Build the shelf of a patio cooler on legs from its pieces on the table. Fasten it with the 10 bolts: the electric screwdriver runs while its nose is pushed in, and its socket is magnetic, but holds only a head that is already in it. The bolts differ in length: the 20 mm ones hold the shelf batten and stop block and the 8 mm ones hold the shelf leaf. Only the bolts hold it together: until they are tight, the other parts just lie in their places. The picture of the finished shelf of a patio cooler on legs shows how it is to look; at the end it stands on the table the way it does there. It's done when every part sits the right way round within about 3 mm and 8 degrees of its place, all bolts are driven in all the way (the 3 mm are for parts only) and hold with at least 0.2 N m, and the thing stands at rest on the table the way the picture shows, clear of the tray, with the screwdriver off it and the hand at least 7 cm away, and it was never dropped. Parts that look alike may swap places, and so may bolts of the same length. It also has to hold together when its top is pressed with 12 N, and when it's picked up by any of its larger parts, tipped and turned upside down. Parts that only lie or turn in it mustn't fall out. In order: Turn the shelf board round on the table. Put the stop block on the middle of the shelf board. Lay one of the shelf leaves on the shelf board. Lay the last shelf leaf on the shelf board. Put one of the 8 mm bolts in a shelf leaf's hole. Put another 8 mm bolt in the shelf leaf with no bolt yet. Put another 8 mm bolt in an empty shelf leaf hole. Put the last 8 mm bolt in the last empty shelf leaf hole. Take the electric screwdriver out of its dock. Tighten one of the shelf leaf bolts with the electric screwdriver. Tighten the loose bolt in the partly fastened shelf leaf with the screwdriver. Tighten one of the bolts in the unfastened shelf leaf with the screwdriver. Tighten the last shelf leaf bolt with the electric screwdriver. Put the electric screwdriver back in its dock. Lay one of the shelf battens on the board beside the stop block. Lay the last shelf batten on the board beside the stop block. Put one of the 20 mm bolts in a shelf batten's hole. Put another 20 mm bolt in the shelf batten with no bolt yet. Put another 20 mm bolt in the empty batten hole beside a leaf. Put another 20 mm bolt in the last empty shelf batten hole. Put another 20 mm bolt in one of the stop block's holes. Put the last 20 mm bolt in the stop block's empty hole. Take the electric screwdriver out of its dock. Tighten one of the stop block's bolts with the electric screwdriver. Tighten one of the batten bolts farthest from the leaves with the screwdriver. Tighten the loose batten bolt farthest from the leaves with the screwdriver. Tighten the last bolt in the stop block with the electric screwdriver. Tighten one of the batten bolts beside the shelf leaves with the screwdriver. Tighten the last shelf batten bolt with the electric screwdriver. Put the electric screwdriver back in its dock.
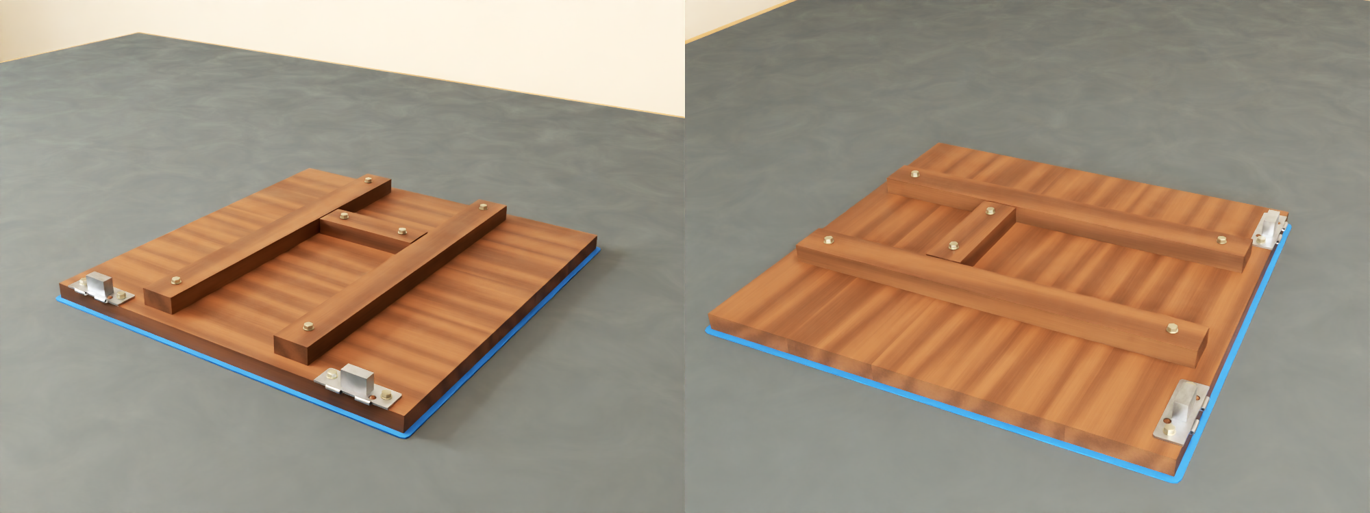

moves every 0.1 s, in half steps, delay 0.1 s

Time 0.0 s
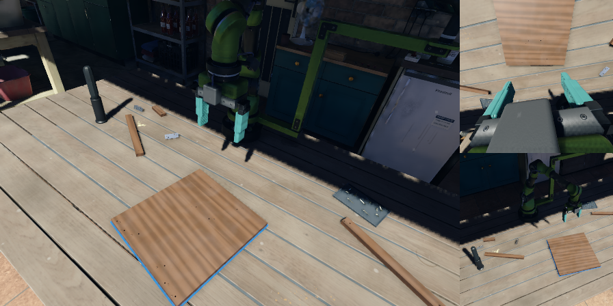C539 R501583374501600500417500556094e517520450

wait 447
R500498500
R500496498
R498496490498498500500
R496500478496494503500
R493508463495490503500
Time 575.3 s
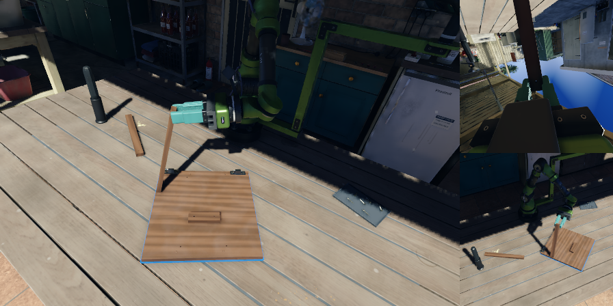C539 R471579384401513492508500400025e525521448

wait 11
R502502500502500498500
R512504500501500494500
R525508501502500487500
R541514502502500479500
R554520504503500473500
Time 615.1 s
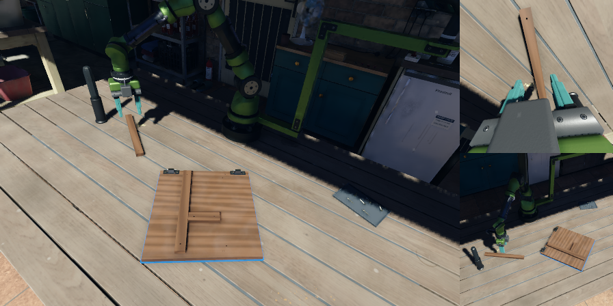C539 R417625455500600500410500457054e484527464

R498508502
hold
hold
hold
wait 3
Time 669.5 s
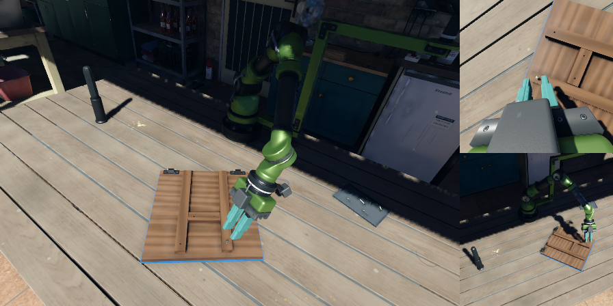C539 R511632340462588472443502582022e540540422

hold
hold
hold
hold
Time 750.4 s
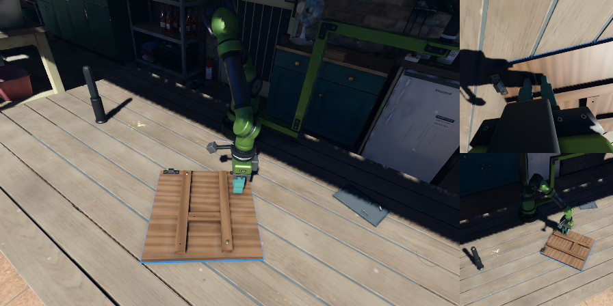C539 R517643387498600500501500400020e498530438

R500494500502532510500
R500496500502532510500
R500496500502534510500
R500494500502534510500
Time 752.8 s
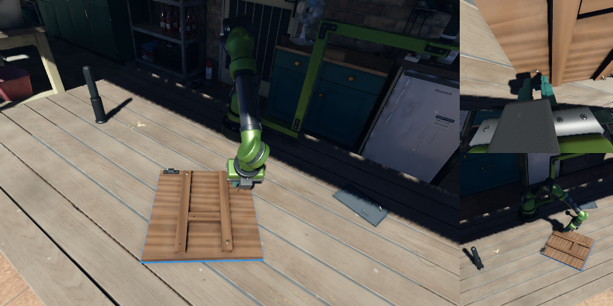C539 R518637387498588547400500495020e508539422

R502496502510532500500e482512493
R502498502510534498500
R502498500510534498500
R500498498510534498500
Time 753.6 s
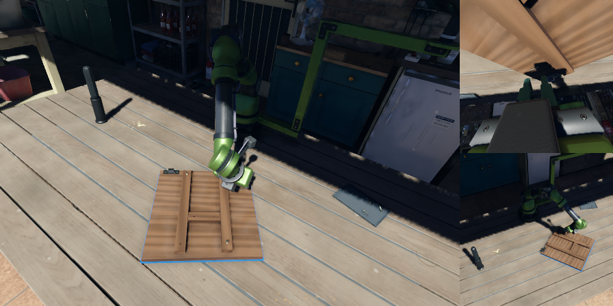C539 R518635387525580554409500542020e501544419

R502498500509536494500
R502500500509534494500
R500500498507534493500
R502498498507534493500
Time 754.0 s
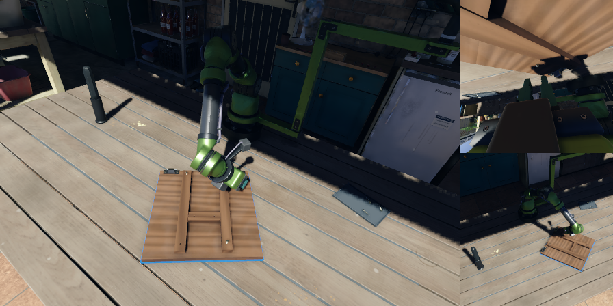C539 R519635387545574550426500567020e497545420

R502498498507534493500
R502500500507532493500
R500500500504532491500
R500498500504534491500
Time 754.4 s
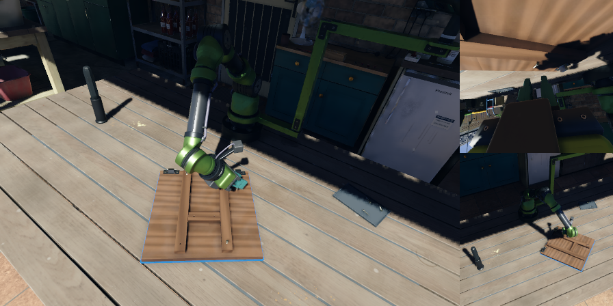C539 R519635387561569540445499584020e493545422

R500500500504534491500
R500500500504532491500
R500500500502532491500
R500500498502532491500
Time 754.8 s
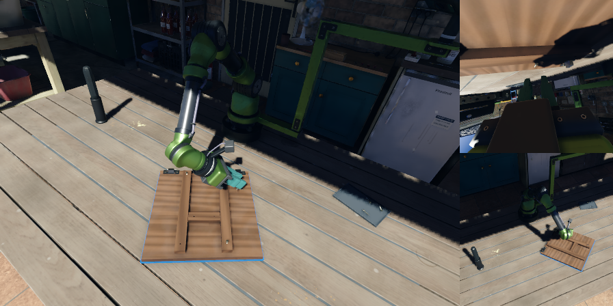C539 R519635387572564527465500594020e489544426

R500504498502528491500
R500506500500524492500
R500506502499516496500
R500506502500508498500
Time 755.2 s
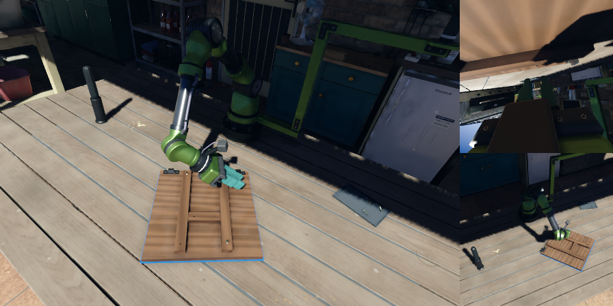C539 R519635386581558509489500599020e486543429

hold
hold
hold
hold
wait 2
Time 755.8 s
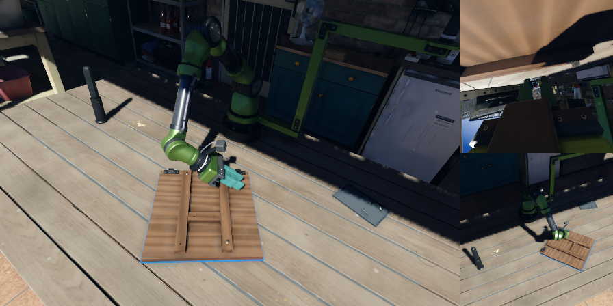C539 R519636386582557506493500600020e486542430

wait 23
R500502500500500500492
R500506502
R503512504500502500500
R501518504
R501520504500502500500
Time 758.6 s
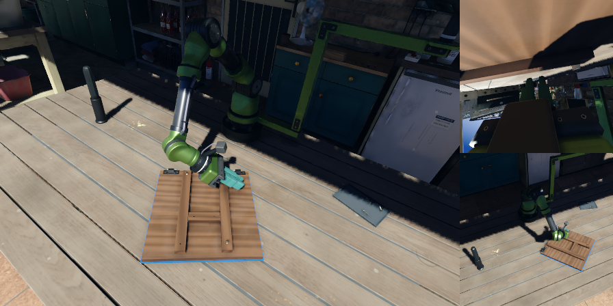C539 R519638387582557506493500600012e486543429

R500518502
R500514502
R500510500
hold
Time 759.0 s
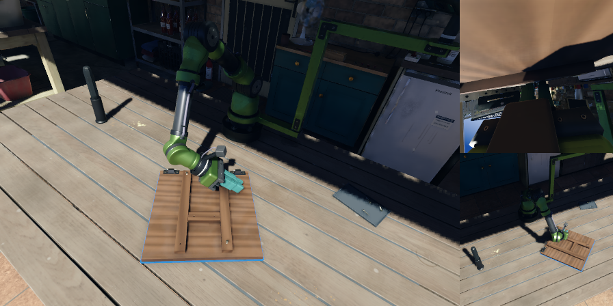C539 R519641387582557505494500600012e484545428

hold
R498504500500500500488
hold
hold
hold
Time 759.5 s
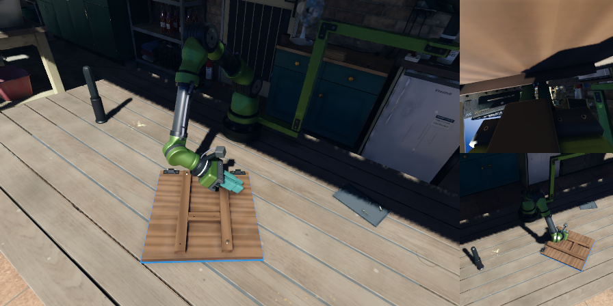C539 R519642387582556505494500600007e484546428

hold
hold
hold
hold
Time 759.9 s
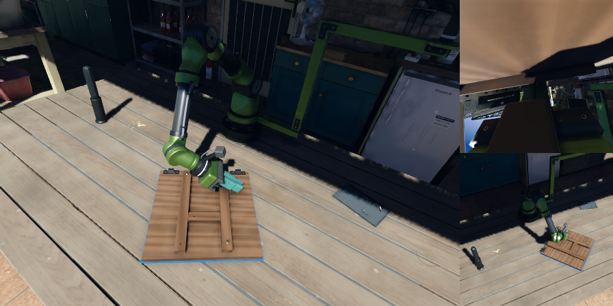C539 R519642387582556505494500600006e484546428

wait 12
R500500500
R500496500501500504500
R500488500499500506500
R498480500498500511500
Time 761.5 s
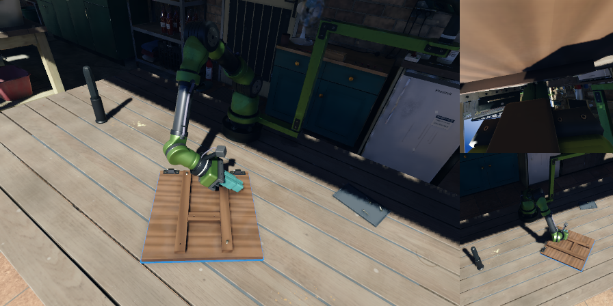C539 R519641387581558505494500600006e485545428

R496478503498500519500
R496478503499500527500
R496482503498500531500
R495484505496500533500
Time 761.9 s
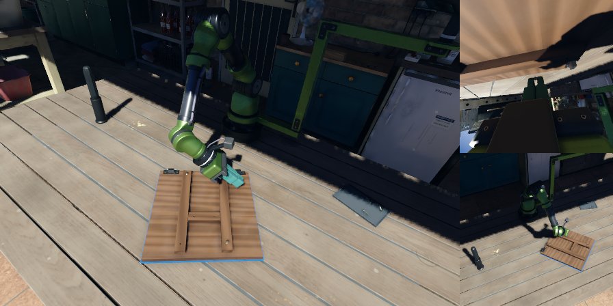C539 R518636388571570504495500600006e491537432

R492486510497500535500
R490488510497500535500
R488492511497500535500
R490492512499500535500
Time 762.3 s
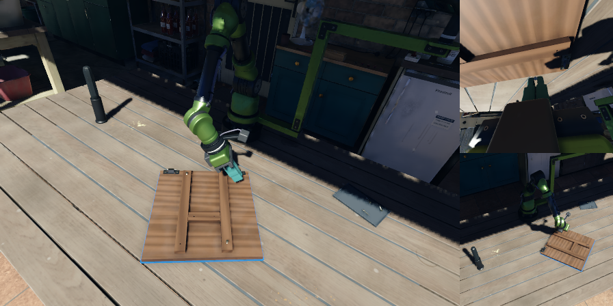C539 R516634390550586502495501600006e503528439

R489494514499498535500
R486494513497498535500
R486496513497500535500
R488496513497500535500
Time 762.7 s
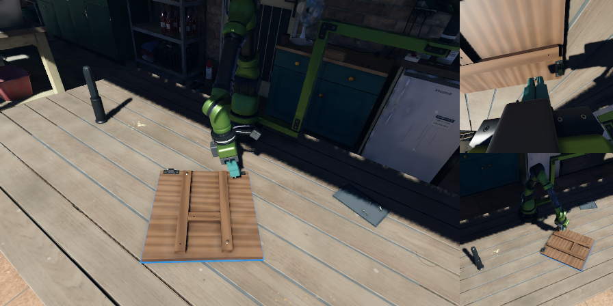C539 R514632393526597500494501600006e512523446

R488496513495500536500
R488496513495500536500
R486498513496500533500
R486500513496500533500
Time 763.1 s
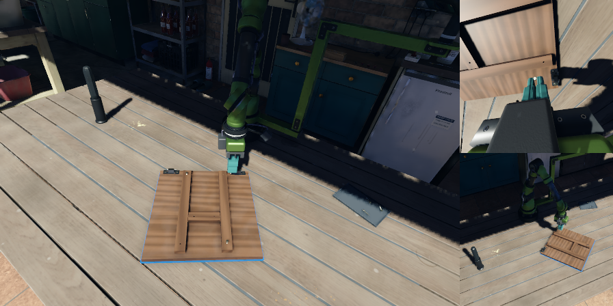C539 R511632396499600497493503600006e519520452

R488502513497500535500
R488502511497500535500
R490502510496500533500
R492504510496500531500
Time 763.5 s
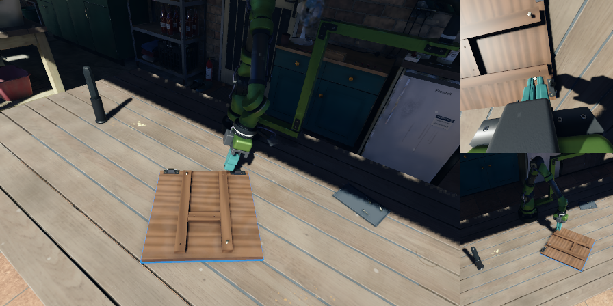C539 R508632398473596495492503600006e523519454

R493506507498500529500
R495510505498500523500
R496510503499500515500
R498508500498500509500
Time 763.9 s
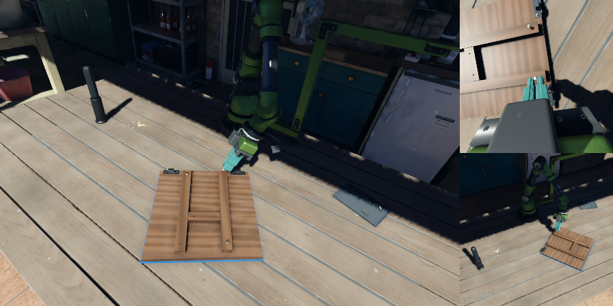C539 R507634400455589493491503600006e528520451

hold
R500502500
hold
hold
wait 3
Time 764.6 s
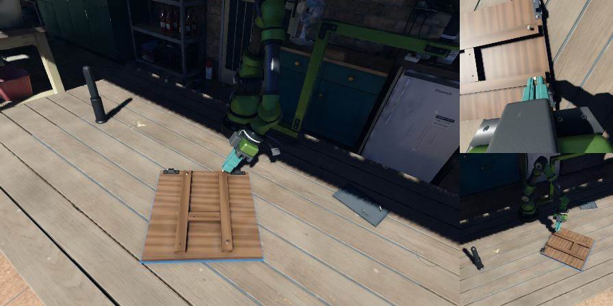C539 R507635400453588492491504600006e529521449

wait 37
R500502500
R500506500498498500500
R500510500
R502514502498498498500
R502514502498498498500
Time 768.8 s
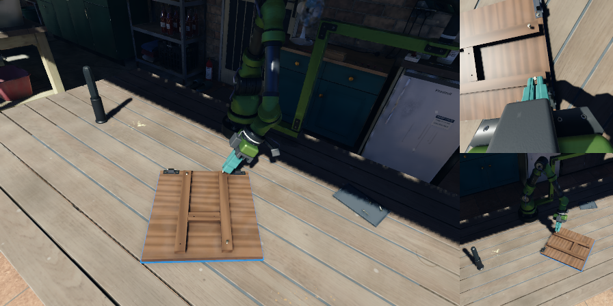C539 R507636400453588491490505599006e529521448

R500510500
R500506498
R500504500
hold
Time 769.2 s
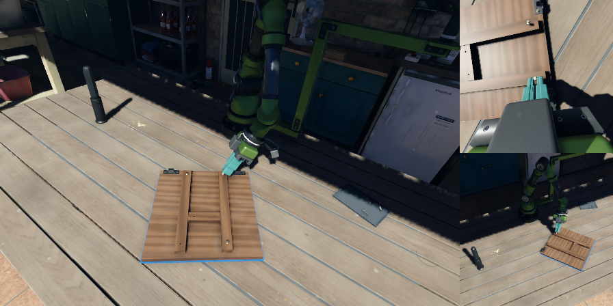C539 R507638400454588490489506599006e530522447

R498502500
hold
R500500498
hold
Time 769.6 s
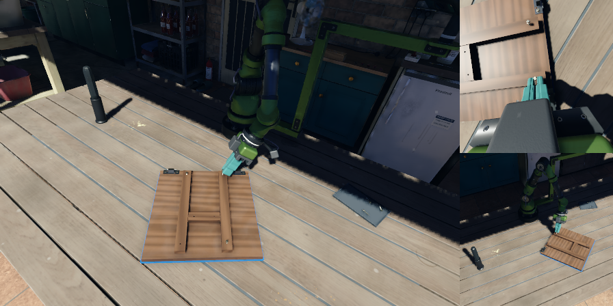C539 R507639400454588490489506599006e530522447

R502500498
R504500499
R504500501
R502500502
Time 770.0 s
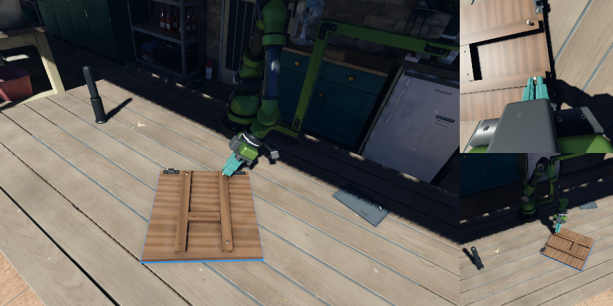C539 R507638400453588490490505599006e530522446

R500500502
R498500502
R496500503
hold
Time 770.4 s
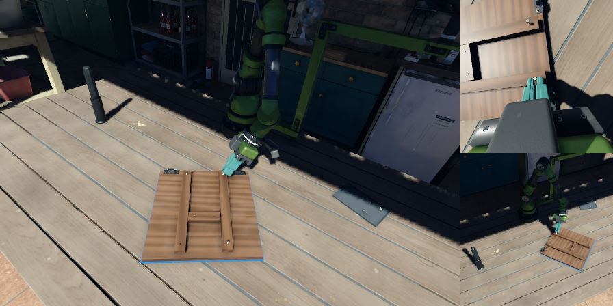C539 R507638400454588490489506599006e530522447

R498500498
hold
R502500500
hold
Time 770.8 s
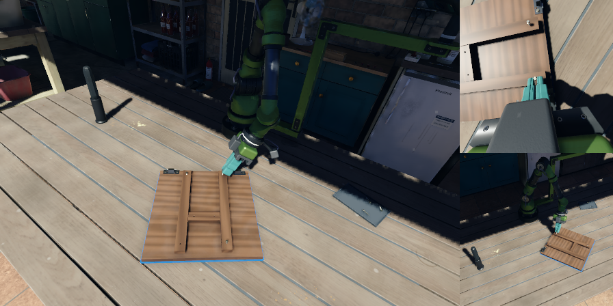C539 R507638400454588490489506599006e530522447

R502502500
R500502500
hold
hold
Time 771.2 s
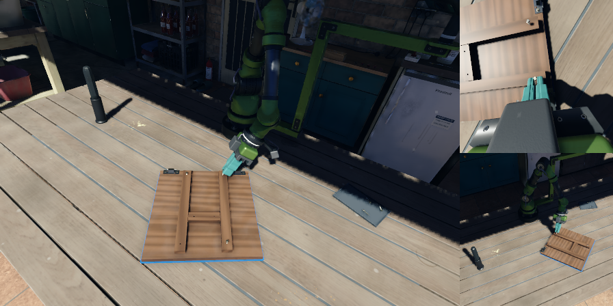C539 R507639400454588490489506599006e530522446

hold
hold
hold
hold
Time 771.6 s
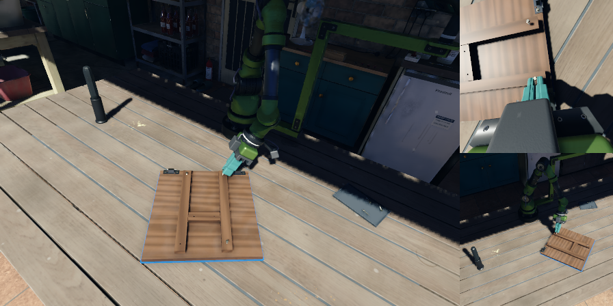C539 R507639400454588490489506599006e530522446

hold
hold
R500502500
R500504500498500500515
R500504500498500500504
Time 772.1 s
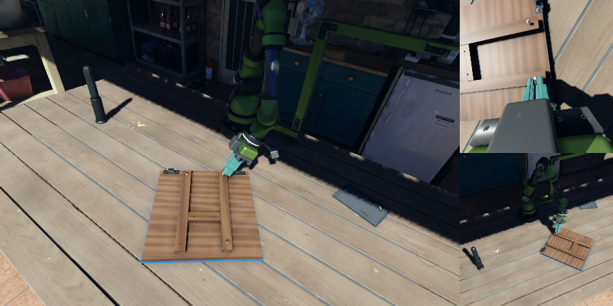C539 R507639400454588490489506599006e530522446

R500500500500500500500
R500496500
R500490500500500500513
R500478502
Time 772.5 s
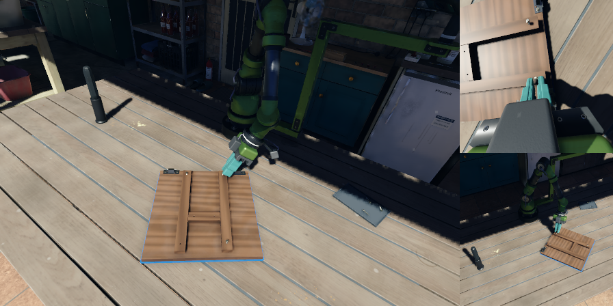C539 R507639400454588489489506599010e530522446

R500470502
R500470500
R500476498
R500488500
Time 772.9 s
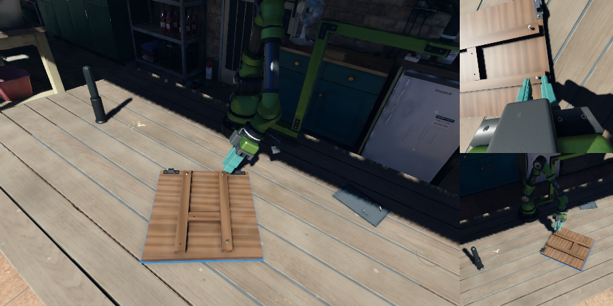C539 R507633400454588489489506599022e528520452

R500496500
hold
hold
hold
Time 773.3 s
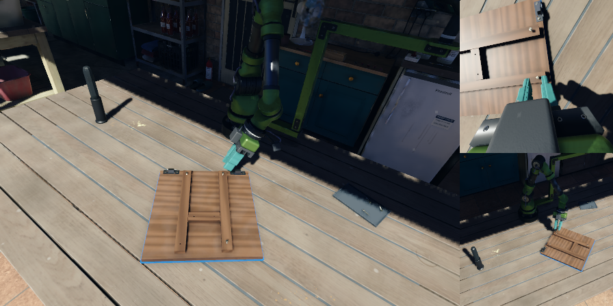C539 R507632400454588489489506599022e528519453

hold
hold
hold
hold
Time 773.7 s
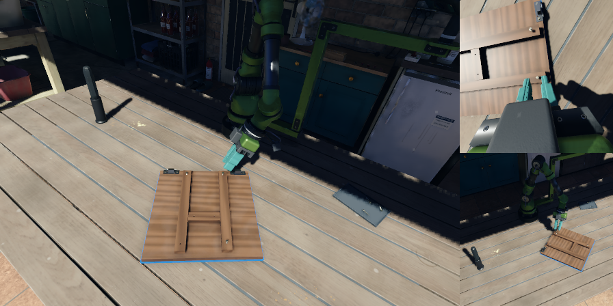C539 R507632400454588489489506599022e528519453

hold
hold
hold
hold
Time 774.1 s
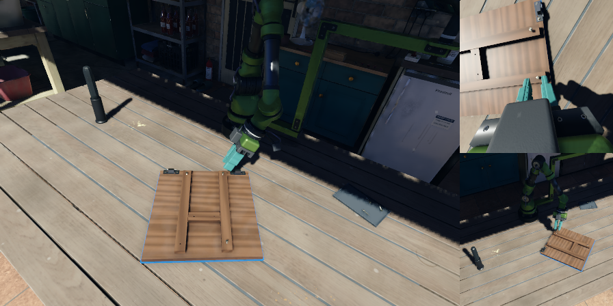C539 R507632400454588489489506599022e528519453

hold
hold
hold
hold
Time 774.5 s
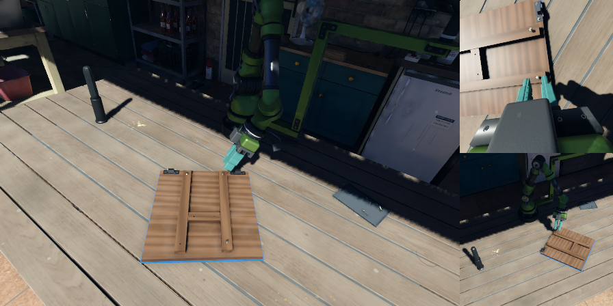C539 R507632400454588489489506599022e528519453

hold
hold
hold
hold
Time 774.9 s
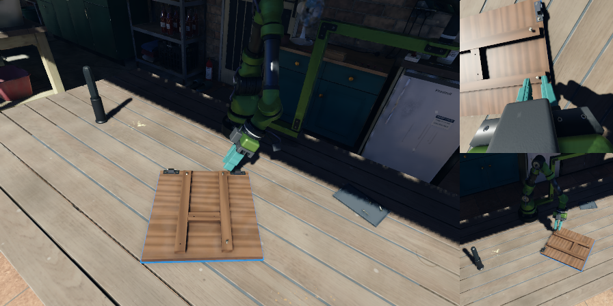C539 R507632400454588489489506599022e528519453

hold
hold
hold
hold
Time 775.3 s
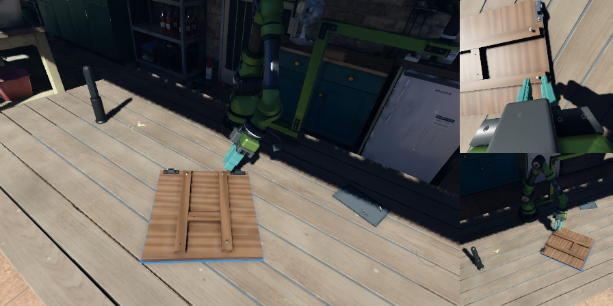C539 R507632400454588489489506599022e528519453

hold
hold
hold
hold
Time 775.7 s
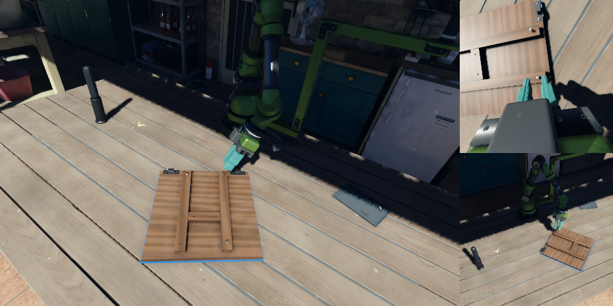C539 R507632400454588489489506599022e528519453

hold
hold
hold
hold
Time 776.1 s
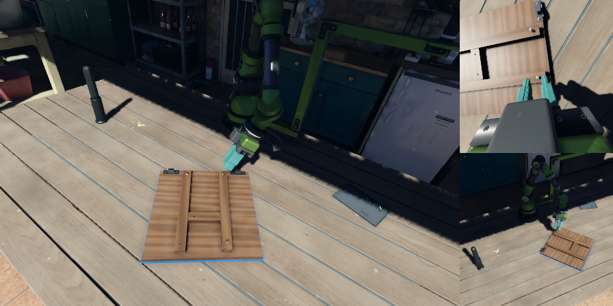C539 R507632400454588489489506599022e528519453

hold
hold
hold
hold
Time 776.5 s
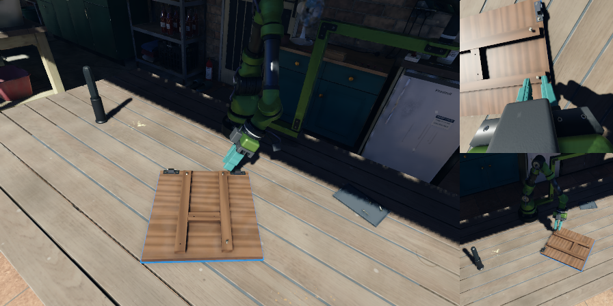C539 R507632400454588489489506599022e528519453

hold
hold
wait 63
R500496500
R502490498500498500503
